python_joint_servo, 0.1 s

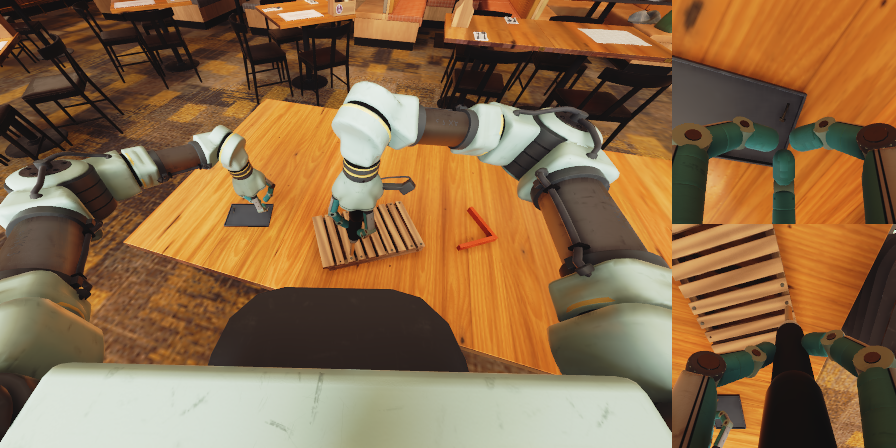R joints 88 19 -81 117 -130 121 86, 395 -30 204, 1 1 -100, -87 50 0, 21, tips 0 -15 146, 24 11 146, -12 9 145. L joints 79 41 -95 82 -120 82 -23, 582 253 46, 10 -9 -99, 75 -65 14, 12, tips 0 14 132, 12 -7 132, -12 -7 133. Torso joints 342. Base. Camera 100 3 607, 58 1 -81, 2 -100 0
right.servo_j([1.538, 0.338, -1.407, 2.047, -2.273, 2.116, 1.502])
right.gripper.move(0.021)
right.move_thumb(0.000, -0.015, 0.146)
right.move_index(0.024, 0.011, 0.146)
right.move_middle(-0.012, 0.009, 0.145)
left.servo_j([1.382, 0.710, -1.653, 1.423, -2.100, 1.428, -0.393])
left.gripper.move(0.012)
left.move_thumb(0.000, 0.014, 0.132)
left.move_index(0.012, -0.007, 0.132)
left.move_middle(-0.012, -0.007, 0.133)
torso.move(0.342)
base.move(0.000, 0.000, 0.000)

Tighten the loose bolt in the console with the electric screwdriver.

right.servo_j([1.525, 0.341, -1.417, 2.044, -2.285, 2.105, 1.500])
right.gripper.move(0.006)
right.move_thumb(0.000, 0.004, 0.136)
right.move_index(-0.003, -0.005, 0.130)
right.move_middle(0.012, -0.003, 0.129)
left.gripper.move(0.011)
left.move_thumb(0.000, 0.013, 0.133)
